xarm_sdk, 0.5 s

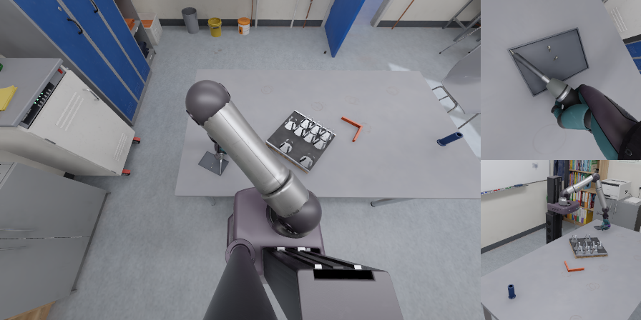R 439 223 16, 16 -64 -75, 11 77 -63, 0, tips 35 64 102, 20 38 68, 6 36 68, -10 32 64, -22 31 61. Base. Camera 3 156 838, 41 0 -91, 1 -100 0
arm.set_servo_cartesian([439.4, 223.3, 15.5, -139.9, 11.2, -178.9])
arm.set_gripper_position(0)
arm.move_thumb(34.8, 64.1, 102.5)
arm.move_index(19.8, 37.6, 67.6)
arm.move_middle(5.5, 35.9, 67.6)
arm.move_ring(-9.6, 32.1, 63.7)
arm.move_little(-21.8, 30.9, 60.7)
base.move(0.0, 0.0, 0.0)

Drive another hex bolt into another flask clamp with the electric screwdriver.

arm.set_servo_cartesian([432.6, 212.1, 30.7, -122.0, 11.6, -182.3])
arm.move_thumb(33.9, 66.0, 101.3)
arm.move_index(20.2, 44.6, 56.7)
arm.move_middle(5.3, 44.8, 61.1)
arm.move_ring(-10.5, 42.1, 55.7)
arm.move_little(-21.1, 39.1, 47.0)
base.move(-0.1, -0.1, 0.0)
